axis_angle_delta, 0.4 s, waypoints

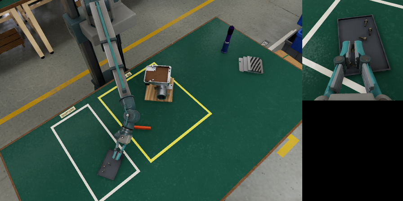R 823 -427 39, 38 -78 -49, -90 -44 0, 7. Base. Camera 1283 -489 1185, -45 31 -84, 62 78 -5

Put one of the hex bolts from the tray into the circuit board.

position: -6.7 14.0 5.5; rotation: 0.86 0.50 0.09 21.4; gripper: 0.0
base: 0.0 0.0 0.0
